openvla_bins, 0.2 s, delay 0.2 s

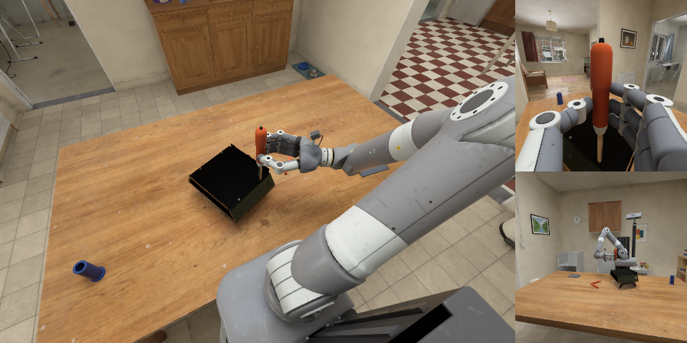R 21 -59 669, -100 -8 2, 8 -76 64, 22, tips 0 -24 176, 30 21 178, 0 21 178, -30 23 178. Base. Camera 776, 0 -62 -79

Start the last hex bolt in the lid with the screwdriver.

128 128 128 128 128 128 12 128 128 128 128 128 128 128 128 128 128 128 128 128 128 128
